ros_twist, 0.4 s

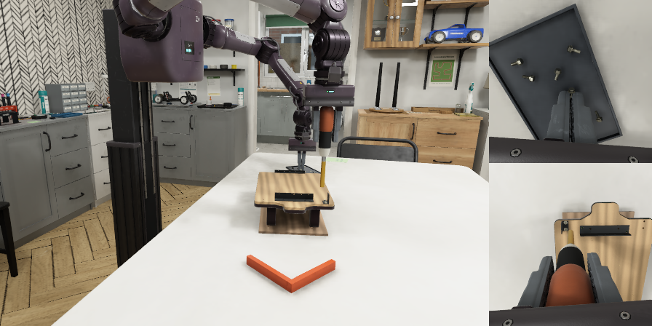R 590 -262 250, 0 0 -100, -96 -27 0, 35. L 469 318 17, 0 0 -100, -99 -15 0, 2. Base. Camera 633 -1108 395, -27 93 -25, 96 28 1

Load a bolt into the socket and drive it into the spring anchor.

right_twist: {linear: {x: 0.000, y: 0.000, z: 0.000}, angular: {x: 0.00, y: 0.00, z: 0.00}}
right_gripper: {position: 0.000}
left_twist: {linear: {x: -0.002, y: -0.037, z: 0.079}, angular: {x: -0.22, y: -0.21, z: 0.14}}
left_gripper: {position: 0.000}
cmd_vel: {linear: {x: 0.000, y: 0.000}, angular: {z: 0.000}}
